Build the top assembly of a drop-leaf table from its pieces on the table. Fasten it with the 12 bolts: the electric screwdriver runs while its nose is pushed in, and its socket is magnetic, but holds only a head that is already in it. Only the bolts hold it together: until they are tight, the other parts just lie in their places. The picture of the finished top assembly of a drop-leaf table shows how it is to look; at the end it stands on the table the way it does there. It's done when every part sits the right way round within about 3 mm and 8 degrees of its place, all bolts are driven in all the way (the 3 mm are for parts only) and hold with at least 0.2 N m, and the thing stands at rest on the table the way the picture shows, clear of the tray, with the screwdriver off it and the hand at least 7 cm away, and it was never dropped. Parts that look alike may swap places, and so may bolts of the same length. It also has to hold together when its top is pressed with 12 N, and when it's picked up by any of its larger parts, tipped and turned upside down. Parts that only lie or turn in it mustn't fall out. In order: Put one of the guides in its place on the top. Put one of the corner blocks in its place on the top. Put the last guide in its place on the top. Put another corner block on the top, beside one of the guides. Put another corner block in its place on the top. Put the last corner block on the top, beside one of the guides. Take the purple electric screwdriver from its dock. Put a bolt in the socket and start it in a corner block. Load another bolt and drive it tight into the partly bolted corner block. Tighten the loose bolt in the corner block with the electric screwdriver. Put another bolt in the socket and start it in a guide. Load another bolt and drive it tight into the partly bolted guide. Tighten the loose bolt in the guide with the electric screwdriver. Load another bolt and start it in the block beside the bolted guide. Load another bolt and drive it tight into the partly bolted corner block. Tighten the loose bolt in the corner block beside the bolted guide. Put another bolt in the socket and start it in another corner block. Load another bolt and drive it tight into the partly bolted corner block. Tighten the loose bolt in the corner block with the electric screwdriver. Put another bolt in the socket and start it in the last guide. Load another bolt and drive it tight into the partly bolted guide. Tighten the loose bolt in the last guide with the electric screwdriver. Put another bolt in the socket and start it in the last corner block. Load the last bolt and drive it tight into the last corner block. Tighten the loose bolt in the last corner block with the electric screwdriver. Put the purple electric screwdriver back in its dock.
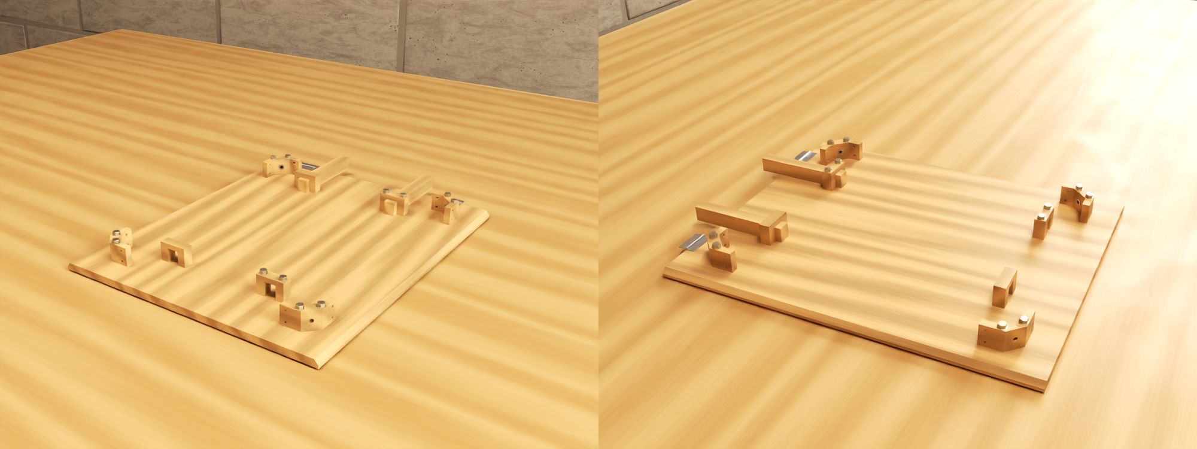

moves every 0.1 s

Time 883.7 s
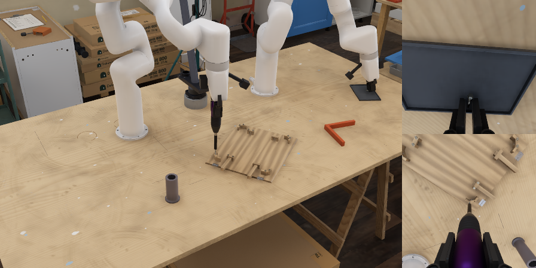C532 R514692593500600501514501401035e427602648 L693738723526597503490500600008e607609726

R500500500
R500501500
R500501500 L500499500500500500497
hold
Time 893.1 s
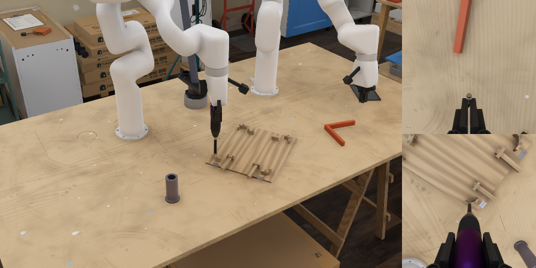C532 R513697593501600501513501401035e428602647 L663722665503598480452519585002e587603719

R499505501 L462500460494492507500
L460500460494491508500
L460499460494491508500
R499504500 L459499460494491509500
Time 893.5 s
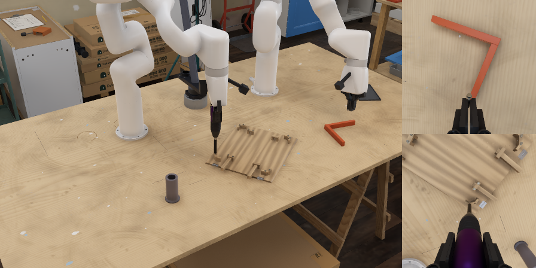C532 R513697593500600501513501401035e428602647 L646722649496596472439520577002e583603718

L459501463494491509500
R499504501 L457501463494492509500
L455501467495492509500
R498504501 L454500470495491510500
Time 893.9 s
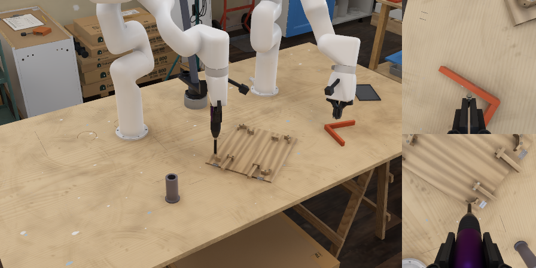C532 R513697593500600501513501401035e428602647 L628722634487592464428516567002e581603716

R497503501 L449501474495491510500
L449501478495491510500
R498504500 L447501481496492510500
L449501484496492510500
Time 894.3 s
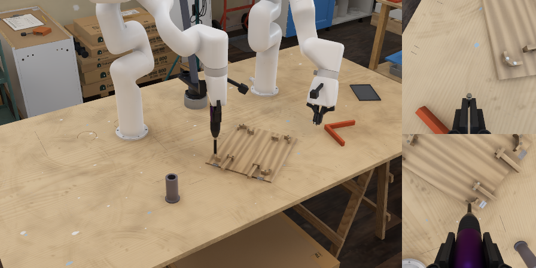C532 R513697593501600501514500401035e427602647 L607723625479587456418509556002e578603715

R499504499 L448502487496493510500
L455501489497493509500
R500504500 L469497491498496506500
L481494492499498503500
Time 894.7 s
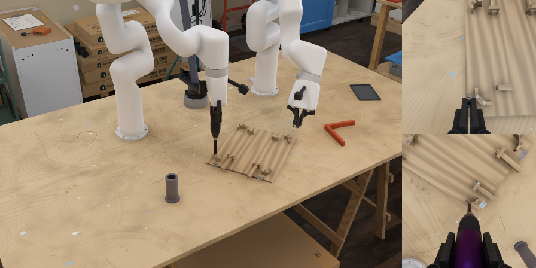C532 R513697593501600501514501401035e428602647 L588723620473583451412500548002e575603715

L494494494
R499503501
hold
L500500500
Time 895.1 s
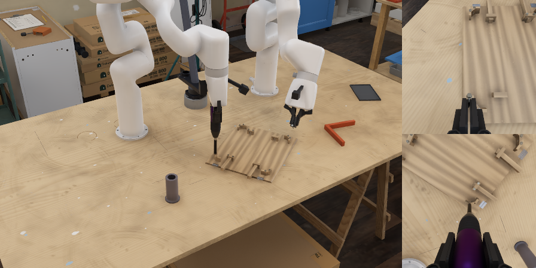C532 R513697593501600501513501401035e428602647 L586721619473582450412500548002e574602715

hold
hold
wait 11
R499504501
hold
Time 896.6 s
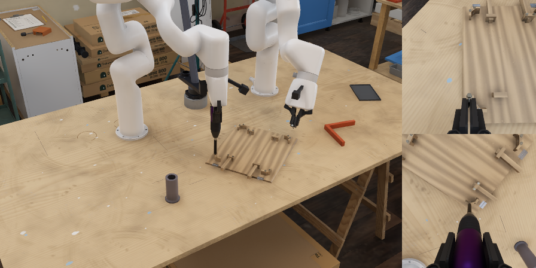C532 R513697593500600501513501401035e428602647 L586721619473582450412500548002e574602715

hold
hold
hold
hold
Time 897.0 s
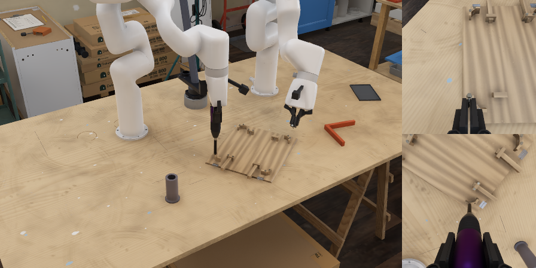C532 R513697593500600501514501401035e428602647 L586721619473582450412500548002e574602715

hold
hold
R499502500
R499501500
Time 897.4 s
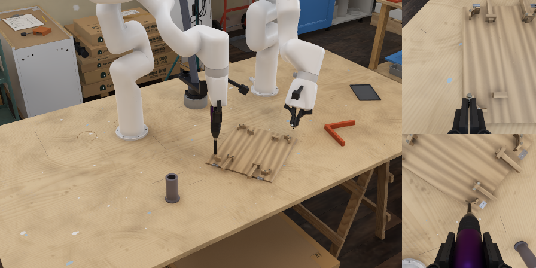C532 R513697593501600501514501401035e428602647 L586721619473582450412500548002e574602715

hold
R499501501
hold
hold
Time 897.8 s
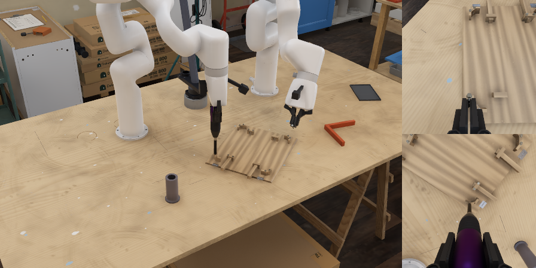C532 R513697593501600500513500401035e427602647 L586721619473582450412500548002e574602715

hold
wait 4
R499502499501500500500
R497502495504500499500
R495502489508500496500
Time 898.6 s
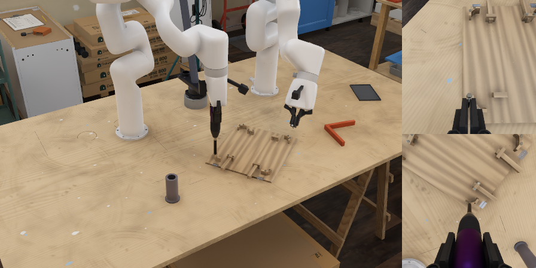C532 R513697592502600502514502401035e428602647 L586721619473582450412500548002e574602715

R492502484512500494500
R491503480514500493500
R490504479515501492500
R490505480514501492500
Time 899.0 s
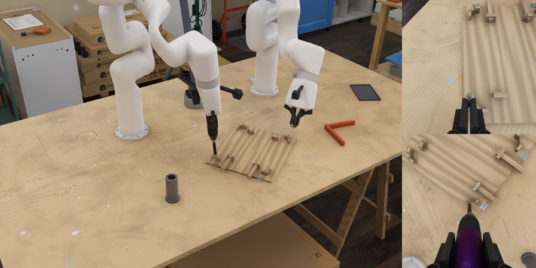C532 R509698585511597521515519403035e430602642 L586721619473582450412500548002e574602716

R491506483512500493500
R493506485510500494500
R495504490507500497500
R496502494503501499500
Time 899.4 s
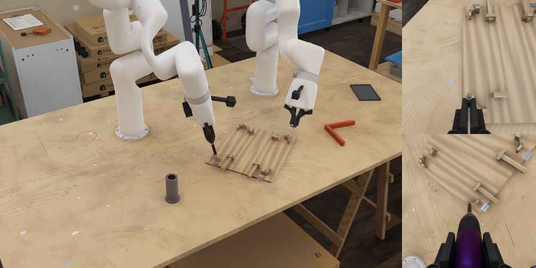C532 R506700579520591536517533407035e435602635 L586721619473582450412500548002e574602716

R499499498500500500500
R499498499
R500495499
R500494500
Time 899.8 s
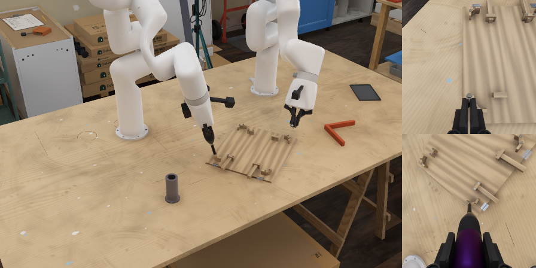C532 R505700579520591536517533407035e435602635 L586721619473582450412500548002e574602715

hold
hold
hold
hold
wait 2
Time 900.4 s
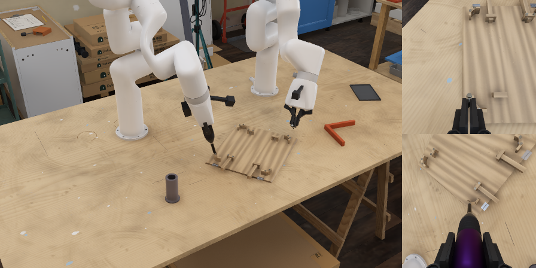C532 R506699578520591536517533407035e435602636 L586721619473582450412500548002e574602715

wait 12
R500498500
R500492500
R503486500
R513479501501502500500
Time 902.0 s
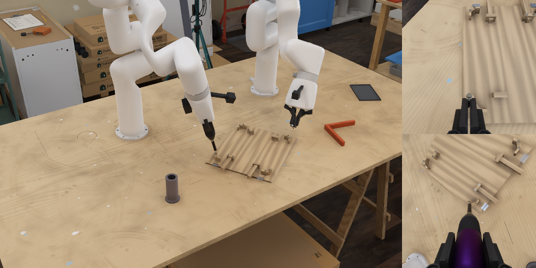C532 R506695578520591536517533407035e434602636 L586721619473582450412500548002e574602715

R524478505503503500500
R536478507504503500500
R544481509505504500500
R550486511505505500500
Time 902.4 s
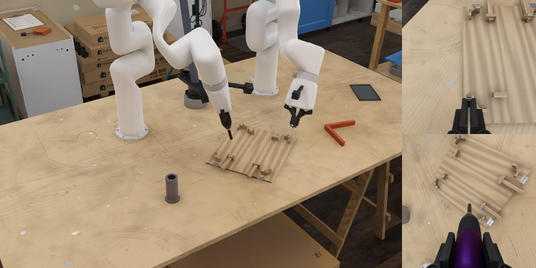C532 R522687581522589540511538408035e439602633 L586721619473582450412500548002e574602715

R552490509505505500500
R552494510506505500500
R551496510506505500500
R550497511505506500500
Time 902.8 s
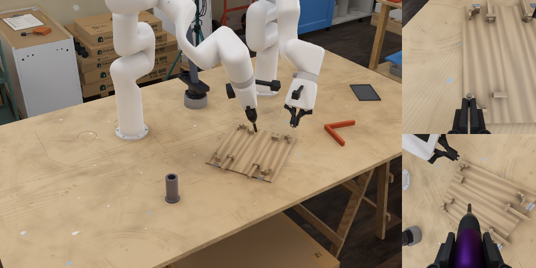C532 R543685585524586545505546411035e449605626 L586721619473582450412500548002e574602716

R550496511505506500500
R552495512506505500500
R551495511506505501500
R544496509505504500500
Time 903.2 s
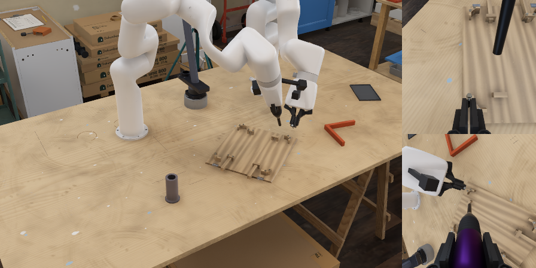C532 R564683589526583550497552415035e461610620 L586721619473582450412500548002e574602716

R536498508503503500500
R522503507502502500500
R511506506
R504504504
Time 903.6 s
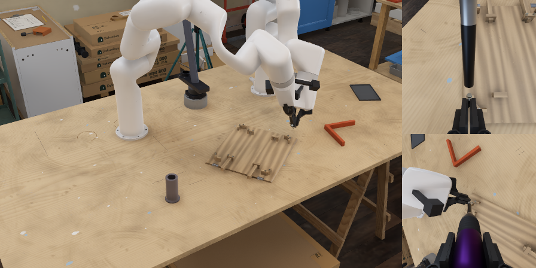C532 R573685592527581551496554416035e468614617 L586721619473582450412500548002e574602716

hold
hold
hold
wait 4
R500499500
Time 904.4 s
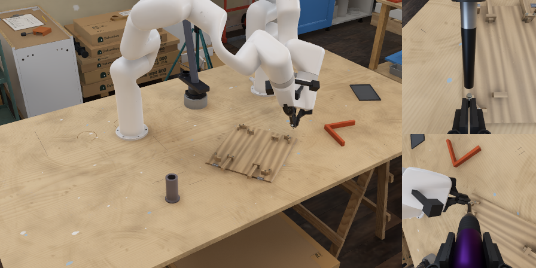C532 R573685592527581551496554416035e468614618 L586721619473582450412500548002e574602715

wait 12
L500498499
L500496497
L499494496
L499496497
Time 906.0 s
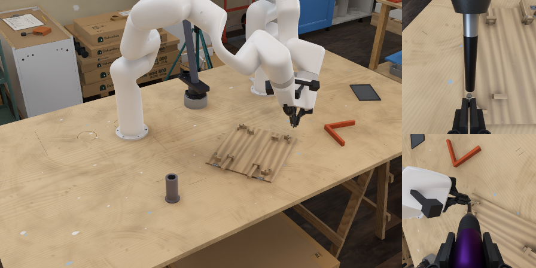C532 R573685592527581551496554416035e468614618 L586720618473582450412500547002e573602716

L499497497
L500497498
L499497499
L499498499
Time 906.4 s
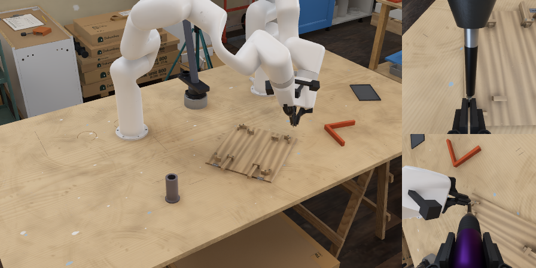C532 R573685592527581551496554416035e468614618 L586719617473582450412500548002e573602716

L499499499
L500498499
L500498500
L500499500
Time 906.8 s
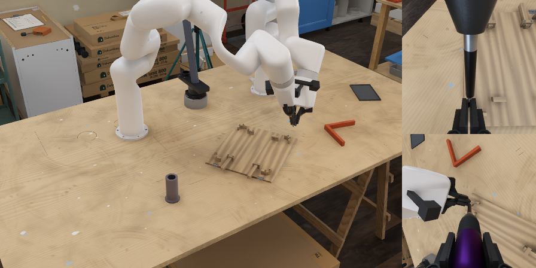C532 R573685592527581551496554416035e468614618 L586718617473582450412500548002e572602717

L499499500
L499499499
L499498498
L499498498
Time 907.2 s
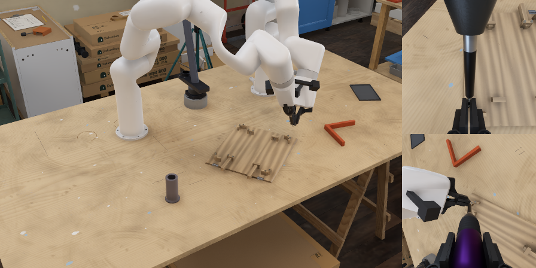C532 R573685592527581551496554416035e468614618 L586718616473582450412500547002e572602717

hold
hold
hold
hold
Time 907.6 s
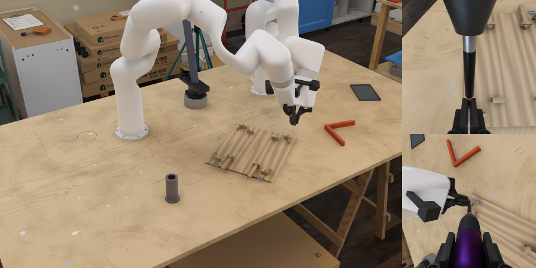C532 R573684592527581551496554416035e468614618 L585718616473582450412500548002e572602717

hold
hold
hold
hold
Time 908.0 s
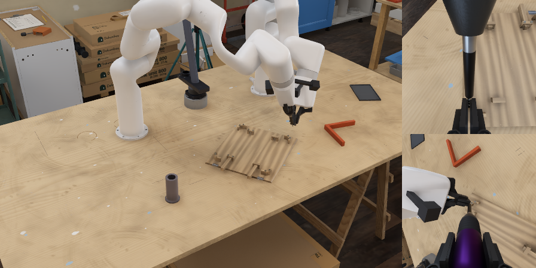C532 R573684592528581551496554416035e468614618 L585718616473582450412500548002e572602717

hold
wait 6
R500500501501502501500
R500500501503507504500
R501500501505513508500
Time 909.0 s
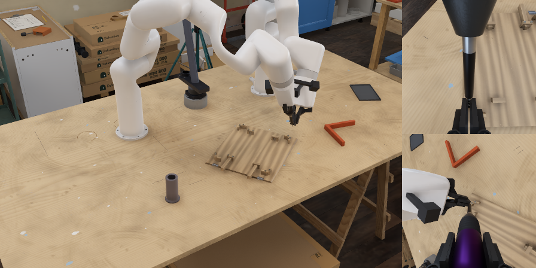C532 R573684592528581551491555417035e468614618 L585718616473582450412500548002e572602717

R501500501506517511500
R501500501507520513500
R500500500507522514500
R500500500508523514500
